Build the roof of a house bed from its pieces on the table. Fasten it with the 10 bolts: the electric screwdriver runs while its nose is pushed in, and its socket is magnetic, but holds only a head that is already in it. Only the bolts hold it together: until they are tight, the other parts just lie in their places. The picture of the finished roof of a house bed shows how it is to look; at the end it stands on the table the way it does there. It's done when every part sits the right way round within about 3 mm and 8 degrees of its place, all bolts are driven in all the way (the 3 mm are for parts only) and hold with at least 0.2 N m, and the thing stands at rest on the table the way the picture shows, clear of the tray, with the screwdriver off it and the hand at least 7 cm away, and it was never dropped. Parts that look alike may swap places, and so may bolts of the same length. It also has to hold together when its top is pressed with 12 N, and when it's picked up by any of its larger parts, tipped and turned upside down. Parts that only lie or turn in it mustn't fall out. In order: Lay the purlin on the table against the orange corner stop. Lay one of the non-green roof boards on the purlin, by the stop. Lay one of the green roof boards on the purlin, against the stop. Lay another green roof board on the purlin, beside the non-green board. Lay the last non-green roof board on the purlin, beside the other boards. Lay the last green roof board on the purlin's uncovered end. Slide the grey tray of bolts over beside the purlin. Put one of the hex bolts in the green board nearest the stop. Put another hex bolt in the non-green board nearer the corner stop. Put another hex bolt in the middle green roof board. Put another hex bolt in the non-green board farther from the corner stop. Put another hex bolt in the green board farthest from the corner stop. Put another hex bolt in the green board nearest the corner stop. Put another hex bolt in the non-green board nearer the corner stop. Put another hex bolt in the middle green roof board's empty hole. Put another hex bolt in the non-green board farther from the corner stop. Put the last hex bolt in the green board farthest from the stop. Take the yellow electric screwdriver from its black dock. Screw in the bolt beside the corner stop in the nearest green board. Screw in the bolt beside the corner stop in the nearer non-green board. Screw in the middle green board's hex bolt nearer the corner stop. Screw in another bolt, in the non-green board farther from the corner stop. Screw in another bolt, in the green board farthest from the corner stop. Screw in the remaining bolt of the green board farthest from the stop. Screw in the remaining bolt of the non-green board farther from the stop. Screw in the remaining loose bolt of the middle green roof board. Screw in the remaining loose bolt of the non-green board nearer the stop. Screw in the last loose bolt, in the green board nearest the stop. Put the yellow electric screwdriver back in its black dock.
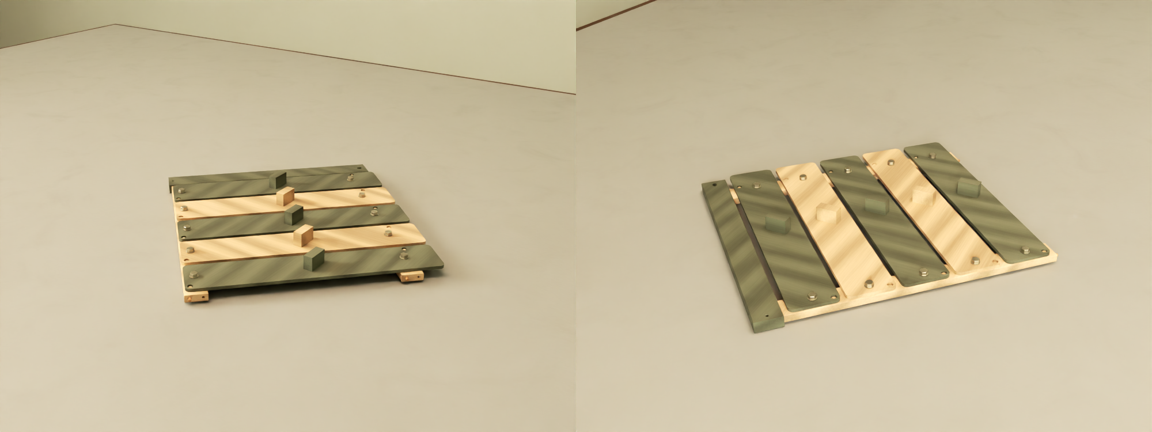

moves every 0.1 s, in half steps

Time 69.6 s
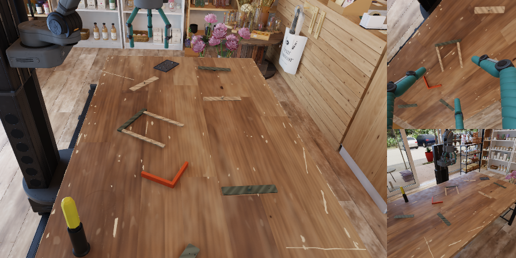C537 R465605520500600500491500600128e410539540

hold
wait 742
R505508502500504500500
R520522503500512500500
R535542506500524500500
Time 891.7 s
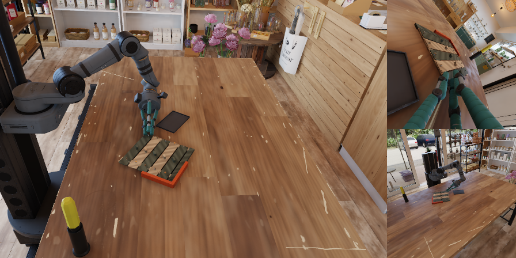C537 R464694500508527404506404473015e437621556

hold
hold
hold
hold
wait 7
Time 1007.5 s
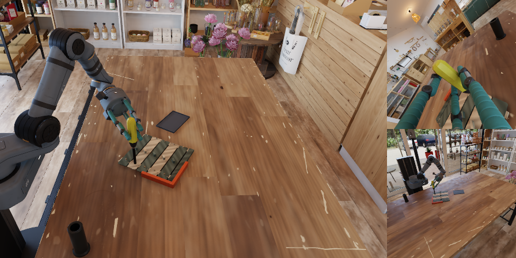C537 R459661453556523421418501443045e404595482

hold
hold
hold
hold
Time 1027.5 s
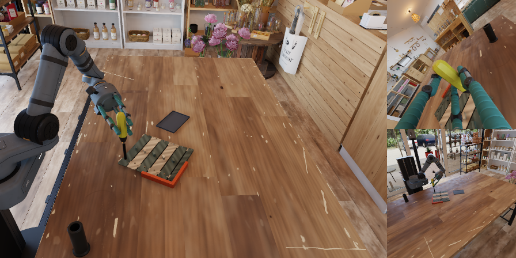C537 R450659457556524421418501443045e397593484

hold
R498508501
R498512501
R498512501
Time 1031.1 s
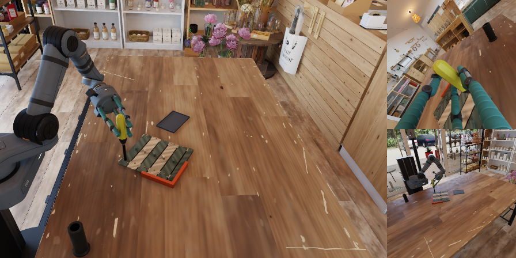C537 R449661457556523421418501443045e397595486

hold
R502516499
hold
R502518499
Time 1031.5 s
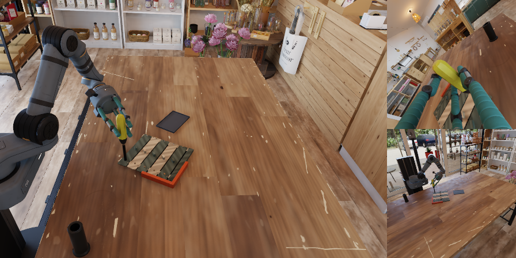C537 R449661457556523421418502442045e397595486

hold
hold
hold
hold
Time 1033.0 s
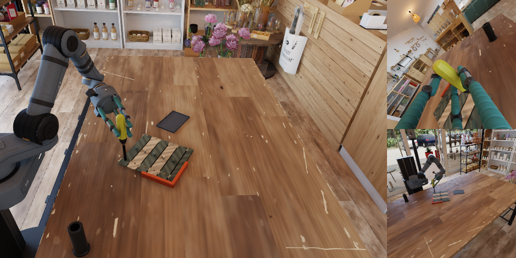C537 R449661457556523421418502443045e397595486

hold
hold
hold
hold
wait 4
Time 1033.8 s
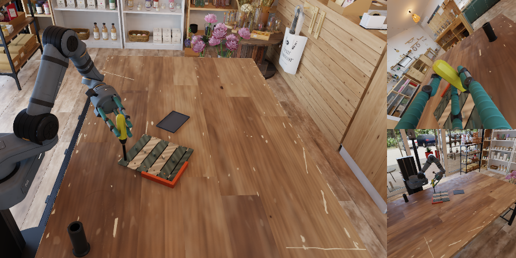C537 R449661457556523421418502443045e397595486

hold
hold
hold
hold
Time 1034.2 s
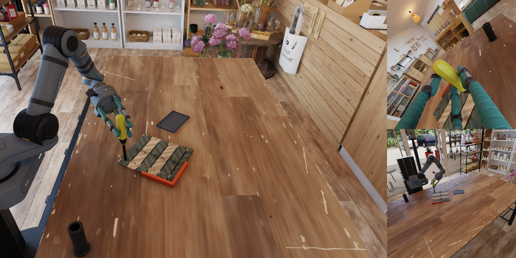C537 R449661457556523421418502443045e397595486

hold
hold
hold
hold
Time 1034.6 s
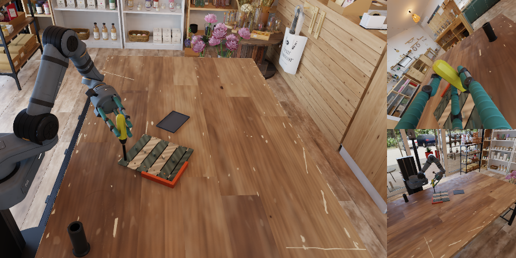C537 R449661457556523421418502443045e397595486

hold
hold
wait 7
R503516501
R503510501
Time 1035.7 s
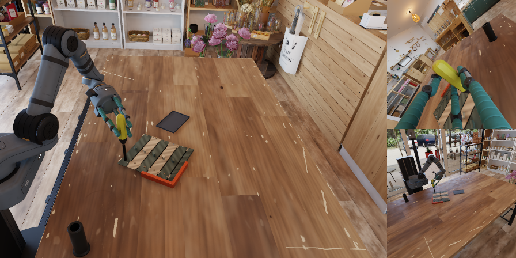C537 R449661457556524421418501443045e397595486

R504504500
R507498501501500506500
R513496502499500510500
R523500505495500516500
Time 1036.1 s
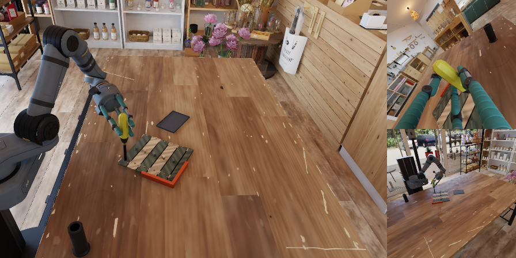C537 R452660458554526420418496443045e398594484

R535506510493500524500
R539508513492500527500
R539512513492498527500
R538514511490496528500
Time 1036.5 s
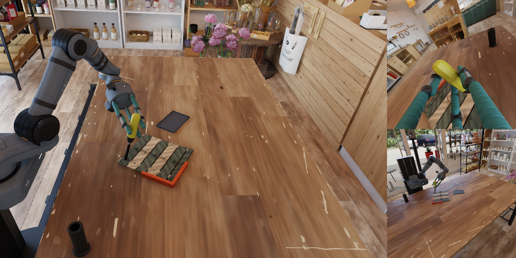C537 R460662460546533418421474445045e405596485

R535514510492496527500
R527510508494496519500
R517502506495496512500
R508494502
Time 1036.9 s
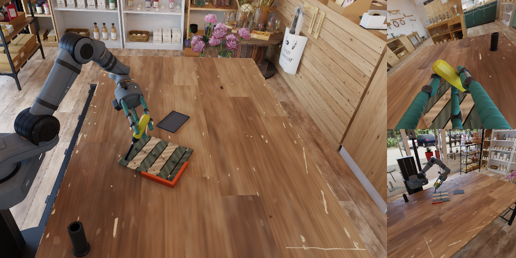C537 R465664462543535417426460445045e409599486

R503490501
R499492498500500500500
hold
hold
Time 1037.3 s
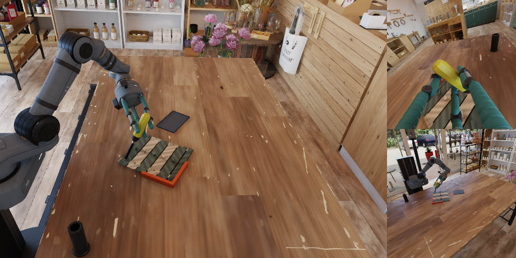C537 R465663461543535417426460445045e409599485

hold
R500500500
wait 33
R499496507501500497500
R500490521502500492500
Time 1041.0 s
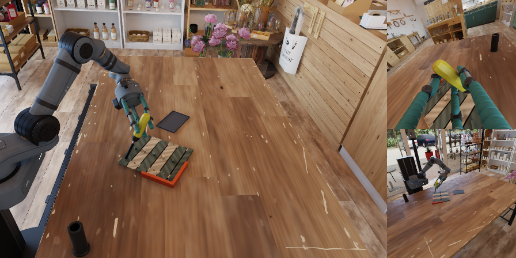C537 R465663462543535417426461445045e409599485

R497482540505500484500
R497472561507500476500
R498470576507500471500
R502476583509500470500
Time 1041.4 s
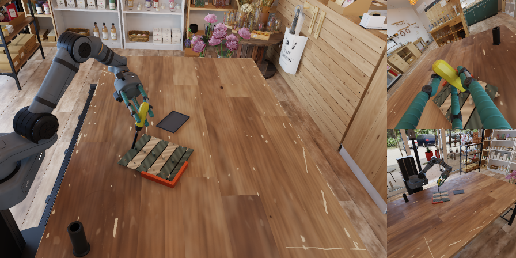C537 R465657475548532418420477444045e405601492

R504486582507498471500
R502494579506498474500
R500500566505498479500
R501502547503498485500
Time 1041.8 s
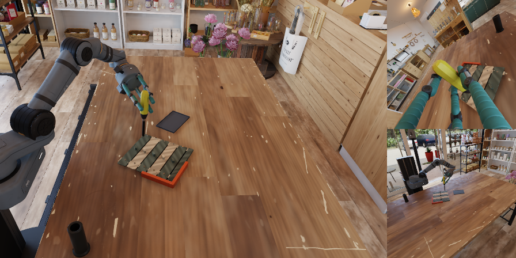C537 R465656492554527420418496443045e402611503

R503502530501498490500
R502504517
R501506506
R501506502
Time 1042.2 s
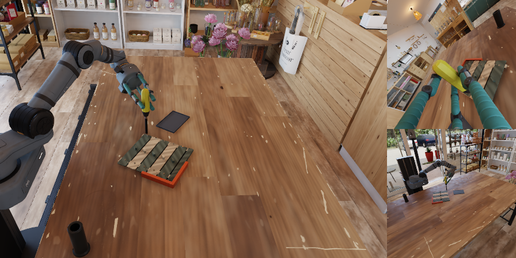C537 R465657496555525420418500443045e402615506

R500504500502500499500
hold
R500500500
hold
hold
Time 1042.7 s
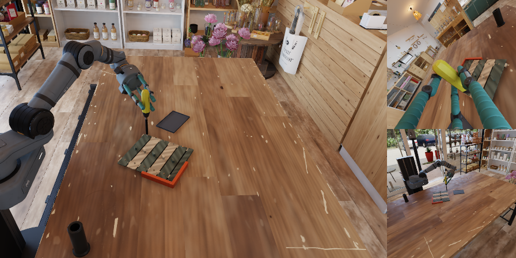C537 R466658496556525421418501443045e402615506

R500500500
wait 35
R499500498
R499502498
R499504498
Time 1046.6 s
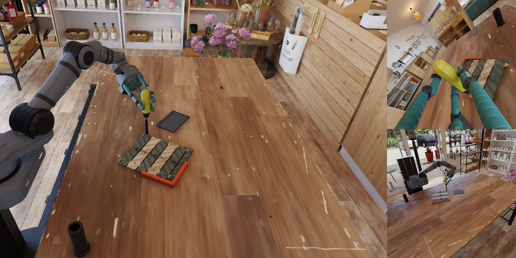C537 R466658496556525421418501443045e402615506

R499506498
R500506500
R500506500
R500506500
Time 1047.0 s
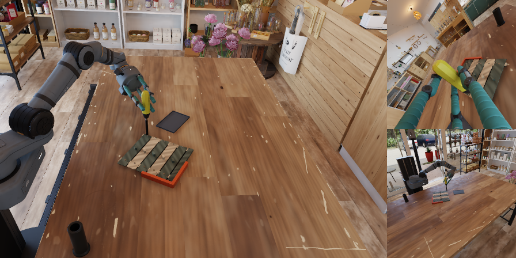C537 R466659496556525421418501443045e402615507

hold
hold
R501506497
hold
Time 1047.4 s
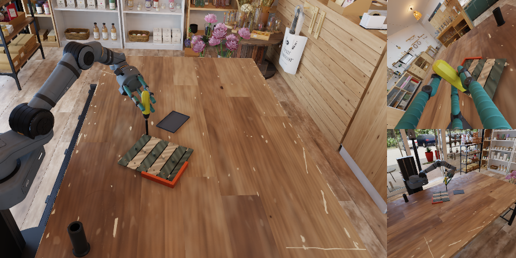C537 R466659496556525421418501443045e402615507

hold
R500504500
hold
hold
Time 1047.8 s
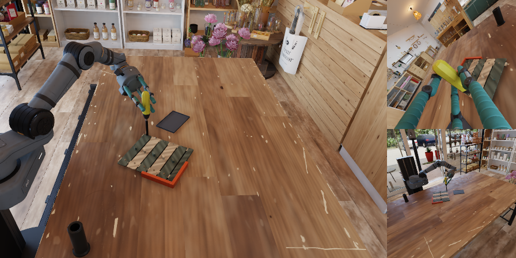C537 R466659496556525421418501443045e402616507

hold
hold
Re494498506
hold
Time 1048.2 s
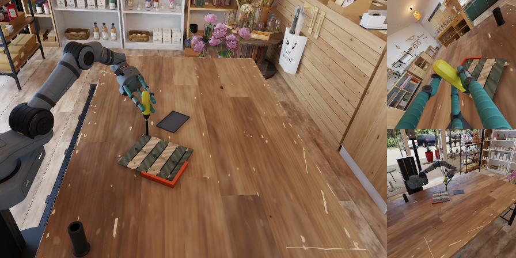C537 R466659496556525421418501443045e402615507

hold
hold
hold
hold
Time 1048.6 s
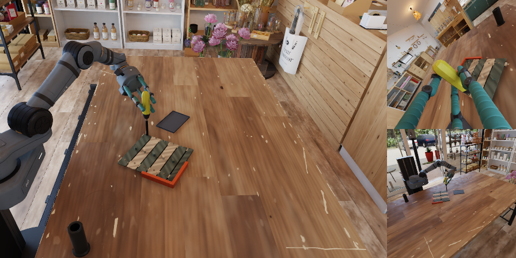C537 R466659496556525421418501443045e401615507

hold
hold
hold
hold
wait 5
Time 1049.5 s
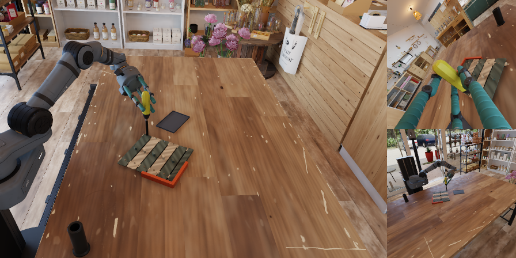C537 R466659496556525421418501443045e401615507

hold
hold
hold
hold
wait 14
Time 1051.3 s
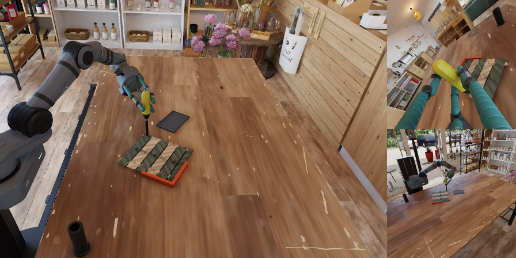C537 R466659496556525421418501443045e401615507

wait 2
R500504500
R500510500
R500514500
R500514500
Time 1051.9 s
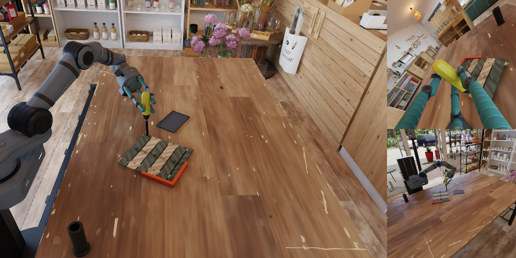C537 R466660496556525421418501443045e401616507

R500516500
R500518500
R499520498
R501522497
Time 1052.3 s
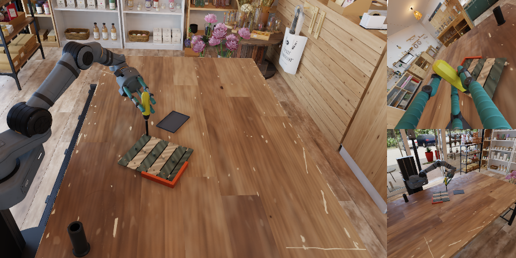C537 R466660496556524421418501442045e401616508

hold
R502522499
hold
hold
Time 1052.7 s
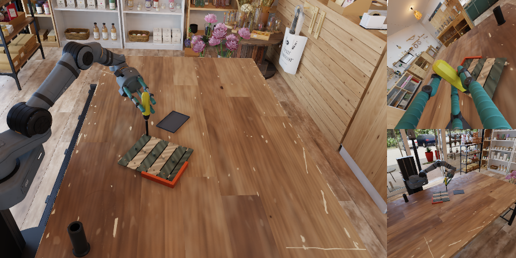C537 R466660496556524421418501442045e401616508

R501524497
hold
R501522497
hold
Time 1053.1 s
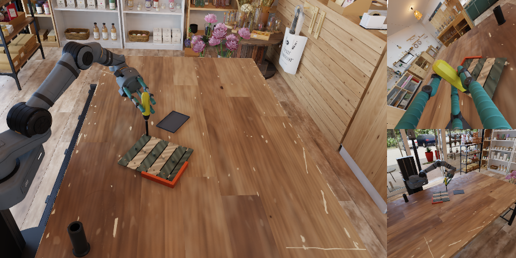C537 R466661496557524421419501442045e401616508

hold
R501524497
hold
hold
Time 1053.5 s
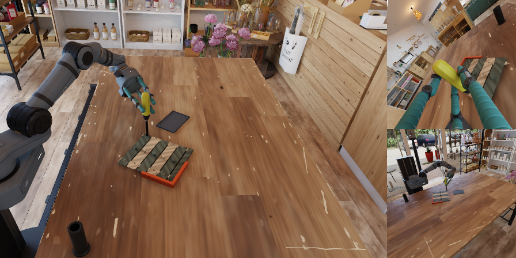C537 R466661496557524421419501442045e401616508

hold
hold
hold
hold
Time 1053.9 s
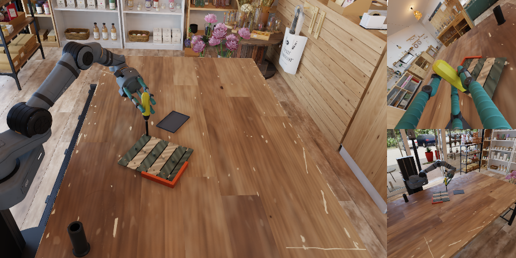C537 R466661496557524421419501442045e401616508

hold
hold
hold
R502524499
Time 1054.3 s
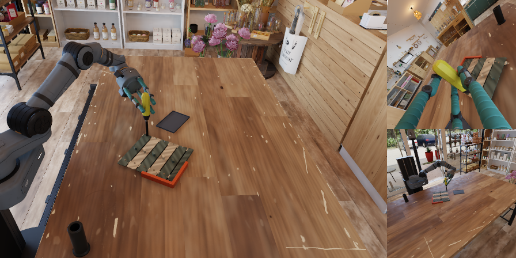C537 R466661496556524421419501442045e402616508

hold
hold
R499522498
hold
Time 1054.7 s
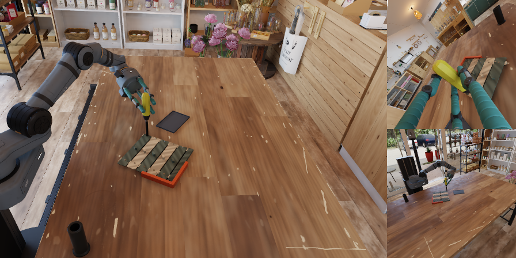C537 R466661496556524421419501442045e402616508

R501524497
hold
hold
hold
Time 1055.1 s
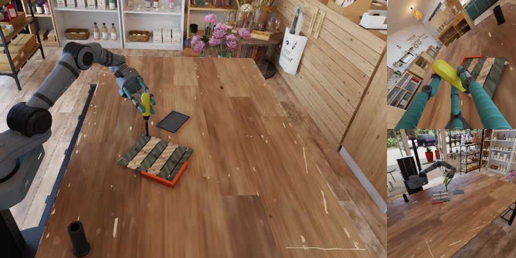C537 R466661496557524421419501442045e402616508

hold
hold
hold
hold
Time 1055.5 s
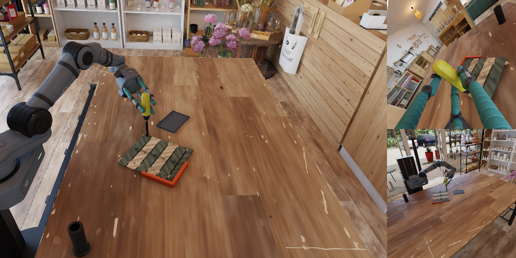C537 R466661496557524421419501442045e402616508

hold
hold
hold
hold
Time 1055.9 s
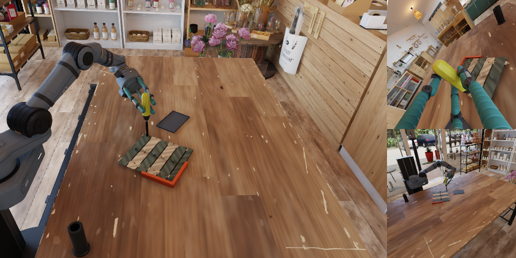C537 R466661496557524421419501442045e402616508

hold
hold
hold
hold
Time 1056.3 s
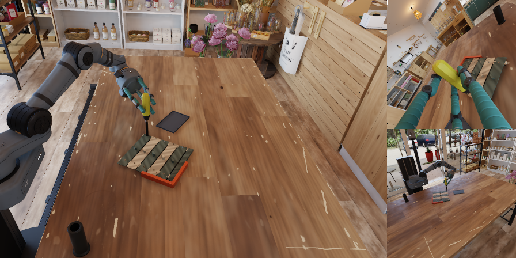C537 R466661496557524421419501442045e402616508

hold
hold
hold
hold
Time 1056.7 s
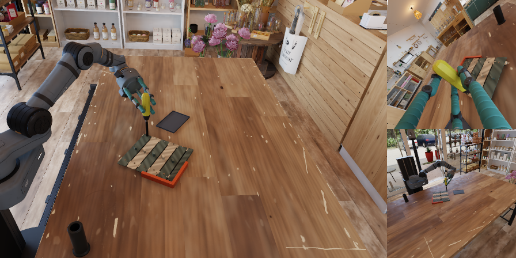C537 R466661496557524421419501442045e402616508

hold
hold
hold
hold
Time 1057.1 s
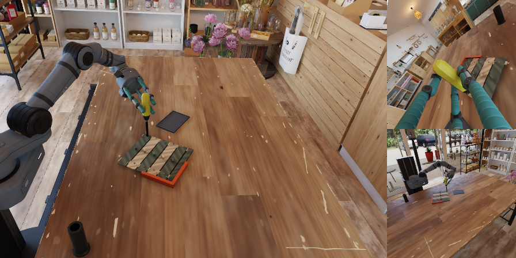C537 R466661496557524421419501442045e402616508

hold
hold
hold
hold
